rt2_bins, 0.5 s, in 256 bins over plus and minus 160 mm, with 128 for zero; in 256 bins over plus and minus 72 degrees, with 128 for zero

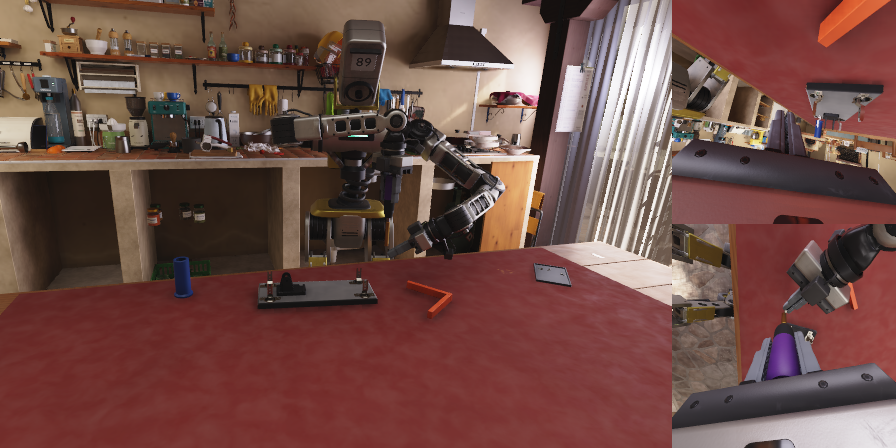R 379 73 1016, 0 0 -100, 82 58 0, 30. L 386 92 853, -28 -76 -59, 94 -34 -1, 2. Base. Camera 1499 -140 1274, -96 6 -29, 5 100 3

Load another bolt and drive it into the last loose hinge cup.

0 130 131 121 128 128 114 255 128 128 128 128 128 128 255 128 128 128
